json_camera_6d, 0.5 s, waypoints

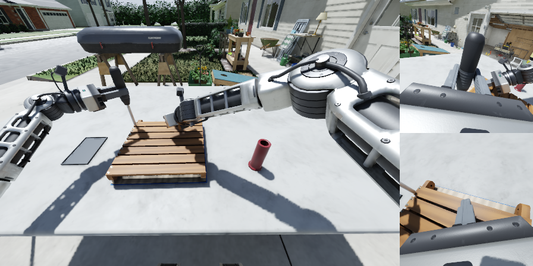R -112 -54 592, -41 5 91, 85 -34 40, 0. L -278 -156 490, 76 -41 51, 65 49 -58, 34. Base. Head 0 40. Camera 406, 0 -77 -64
{"right": {"position": [-0.112, -0.054, 0.592], "rotation": [-0.329, -0.939, -0.095, 0.850, -0.339, 0.404], "gripper": 0.000}, "left": {"position": [-0.278, -0.156, 0.490], "rotation": [0.011, -0.771, -0.636, 0.652, 0.488, -0.581], "gripper": 0.034}, "base": [0.000, 0.000, 0.000], "head": [0.001, 0.696]}

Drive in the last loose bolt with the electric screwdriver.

{"right": {"position": [-0.112, -0.041, 0.600], "rotation": [-0.340, -0.938, -0.069, 0.850, -0.337, 0.405], "gripper": 0.000}, "left": {"position": [-0.278, -0.151, 0.497], "rotation": [0.019, -0.781, -0.624, 0.650, 0.484, -0.586], "gripper": 0.024}, "base": [0.000, 0.000, 0.000], "head": [0.003, 0.696]}
